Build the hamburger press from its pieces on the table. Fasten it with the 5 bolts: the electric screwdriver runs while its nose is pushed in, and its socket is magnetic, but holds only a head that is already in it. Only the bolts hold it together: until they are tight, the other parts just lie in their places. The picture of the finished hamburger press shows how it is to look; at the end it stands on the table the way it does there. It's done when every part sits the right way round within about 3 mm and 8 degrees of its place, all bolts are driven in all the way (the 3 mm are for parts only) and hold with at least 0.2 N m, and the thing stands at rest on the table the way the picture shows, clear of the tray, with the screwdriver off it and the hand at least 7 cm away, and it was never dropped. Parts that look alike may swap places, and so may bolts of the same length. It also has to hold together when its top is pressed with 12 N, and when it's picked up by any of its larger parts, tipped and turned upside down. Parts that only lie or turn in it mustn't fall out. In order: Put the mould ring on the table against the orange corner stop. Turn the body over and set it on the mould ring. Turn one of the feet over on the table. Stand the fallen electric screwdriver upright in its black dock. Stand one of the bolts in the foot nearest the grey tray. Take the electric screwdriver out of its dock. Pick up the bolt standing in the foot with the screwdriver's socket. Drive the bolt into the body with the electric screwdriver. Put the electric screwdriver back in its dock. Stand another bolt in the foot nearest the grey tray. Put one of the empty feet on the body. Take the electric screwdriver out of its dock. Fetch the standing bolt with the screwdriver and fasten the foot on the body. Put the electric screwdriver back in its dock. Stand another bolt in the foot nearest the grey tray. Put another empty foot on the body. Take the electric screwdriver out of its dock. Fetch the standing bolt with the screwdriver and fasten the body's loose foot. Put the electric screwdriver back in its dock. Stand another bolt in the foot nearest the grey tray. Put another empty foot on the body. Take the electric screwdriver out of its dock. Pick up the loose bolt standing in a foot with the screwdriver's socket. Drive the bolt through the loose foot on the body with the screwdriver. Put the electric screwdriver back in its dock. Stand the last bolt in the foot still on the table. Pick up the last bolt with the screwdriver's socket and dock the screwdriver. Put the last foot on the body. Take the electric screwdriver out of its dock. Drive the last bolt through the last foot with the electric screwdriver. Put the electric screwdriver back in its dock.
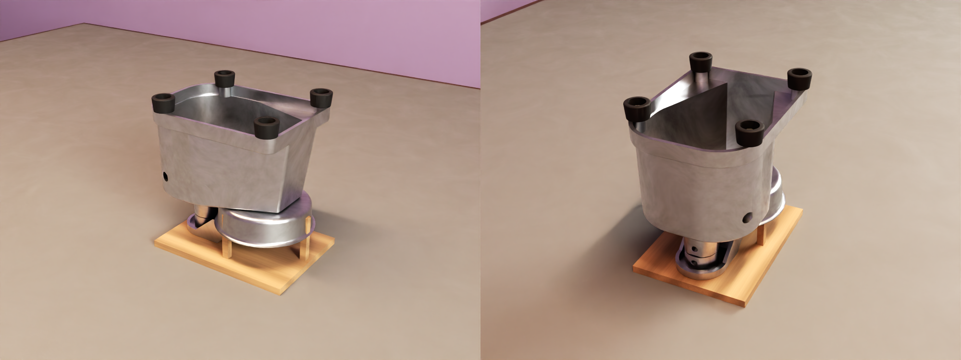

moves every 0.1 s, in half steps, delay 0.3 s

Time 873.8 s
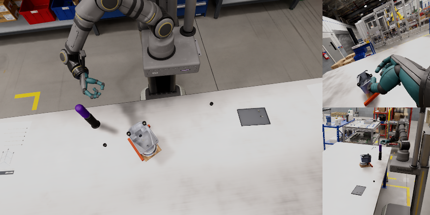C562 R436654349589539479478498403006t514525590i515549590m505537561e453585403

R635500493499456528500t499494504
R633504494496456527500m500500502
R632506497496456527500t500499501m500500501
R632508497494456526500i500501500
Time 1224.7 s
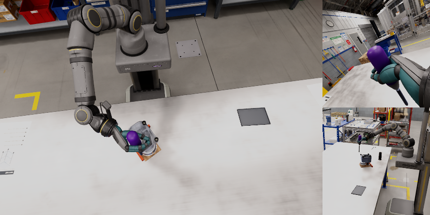C562 R482642293595527514515500401000t513539603i518552604m503543604e433596383

Ri499496499
hold
hold
Ri500496499
Rt500507498m500498499
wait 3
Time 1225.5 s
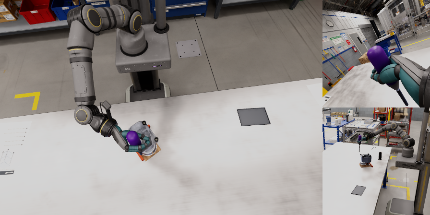C562 R482642293595527514515500401000t513539603i517551604m503543604e433596383

hold
hold
hold
hold
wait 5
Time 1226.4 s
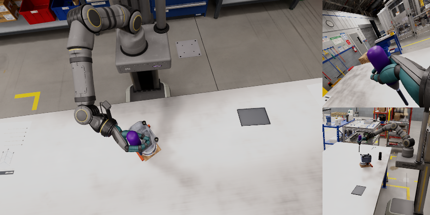C562 R482642293595527514515500401000t512538604i517551604m503543604e433596383

hold
hold
hold
hold
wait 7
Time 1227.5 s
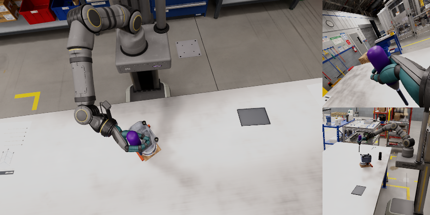C562 R482642293595527514515500401000t512538604i517551604m503543604e433596383

hold
hold
hold
hold
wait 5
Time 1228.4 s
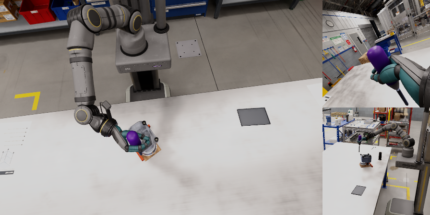C562 R482642293595527514515500401000t512538604i517551604m503543604e433596383

hold
hold
hold
Rt501509497
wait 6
Rt501508497
hold
hold
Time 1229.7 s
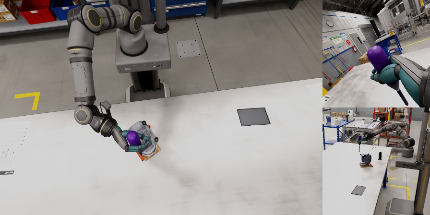C562 R482642293595527514515500401000t513538604i517551604m503543604e433596383

hold
hold
hold
hold
Rt501507498
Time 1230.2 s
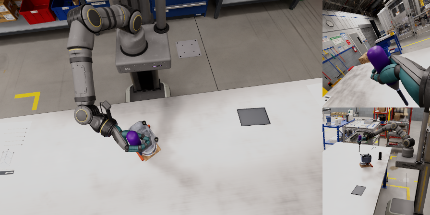C562 R482642293595527514515500401000t513539603i517551604m503543604e433596383

hold
hold
hold
hold
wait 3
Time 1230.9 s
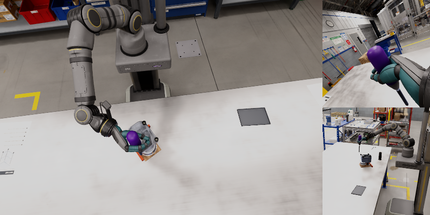C562 R482642293595527514515500401000t513538604i517551604m503543604e433596383

hold
hold
hold
hold
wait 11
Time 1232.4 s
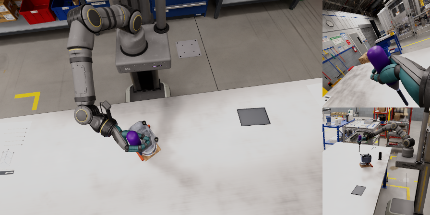C562 R482642293595527514515500401000t513538604i517551604m503543604e433596383

hold
hold
hold
hold
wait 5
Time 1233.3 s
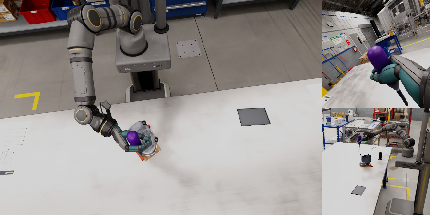C562 R482642293595527514515500401000t513538604i517551604m503543604e433596383

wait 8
Rt500508497
hold
hold
hold
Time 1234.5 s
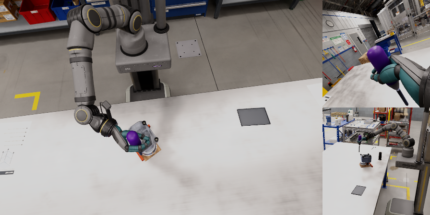C562 R482642293595527514515500401000t513538604i517551604m503543604e433596383

hold
hold
hold
hold
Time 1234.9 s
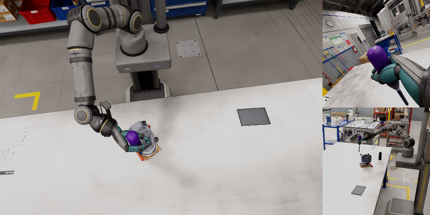C562 R482642293595527514515500401000t512539603i517551604m503543604e433596383

hold
Rt501507498
hold
hold
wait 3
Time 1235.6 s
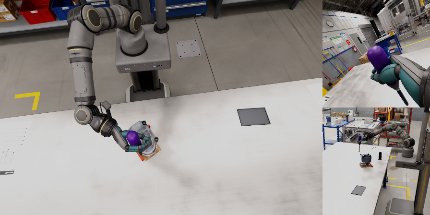C562 R482642293595527514515500401000t512538603i517551604m503543604e433596383

hold
hold
hold
hold
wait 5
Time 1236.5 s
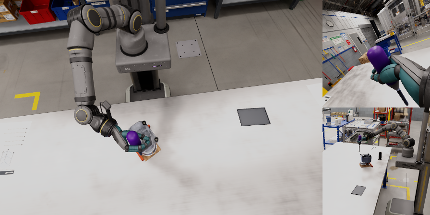C562 R482642293595527514515500401000t512538604i517551604m503543604e433596383

hold
hold
hold
hold
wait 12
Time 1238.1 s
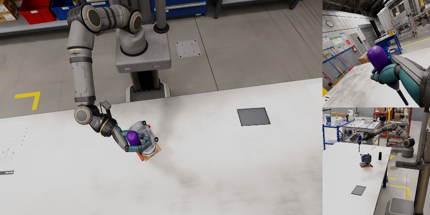C562 R482642293595527514515500401000t512538604i517551604m503543604e433596383

hold
hold
hold
hold
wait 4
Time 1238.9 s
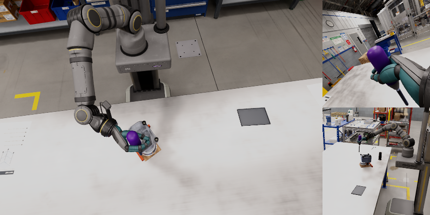C562 R482642293595527514515500401000t512538604i517551604m503543604e433596383

hold
hold
hold
hold
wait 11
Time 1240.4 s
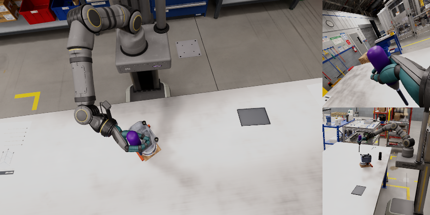C562 R482642293595527514515500401000t512538604i517551604m503543604e433596383

hold
hold
hold
hold
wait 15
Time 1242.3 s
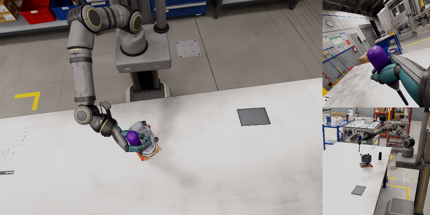C562 R482642293595527514515500401000t512538604i517551604m503543604e433596383

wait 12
R498498501503500501500
R497498504505500502500
R497498504508500502500
R496498505508500502500
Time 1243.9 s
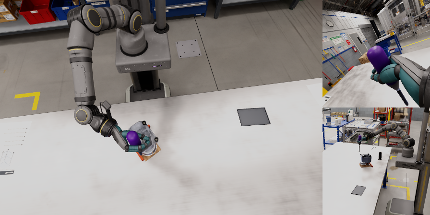C562 R482642293595527514515500401000t512538604i517551604m503543604e433596383

hold
hold
hold
hold
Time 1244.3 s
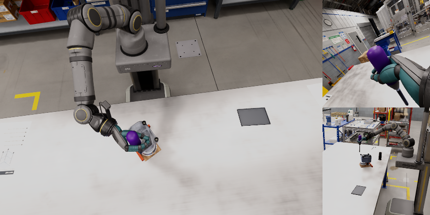C562 R482642294595527515515504401000t512538604i517551604m503543604e434596383

hold
hold
hold
hold
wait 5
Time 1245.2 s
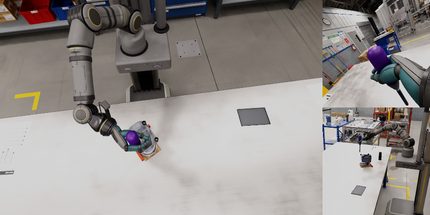C562 R482642294595526516515505401000t512538604i517551604m503543604e434596383

hold
hold
hold
hold
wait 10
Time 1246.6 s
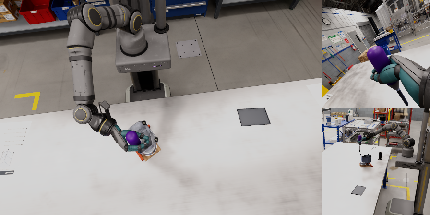C562 R482642294595526516515505401000t512538604i517551604m503543604e434596383

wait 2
R497500504
R496504509
R491508514502500499500
R489512517
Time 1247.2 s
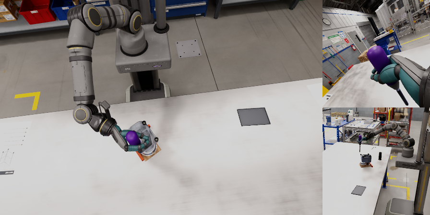C562 R482642294595526516515505401000t512538604i517551604m503543604e434596383

R490514515
R494514510501500502500
R496512505
R498510501
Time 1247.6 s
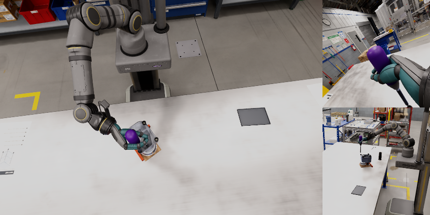C562 R481643296595526516515505401000t512538604i517551604m503543604e433595384

hold
hold
hold
hold
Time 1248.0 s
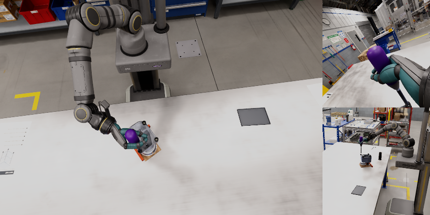C562 R480645297595526516515506401000t512538604i517551604m503543604e432595384

Rt502508497
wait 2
Rt501507498
Rt500506498
hold
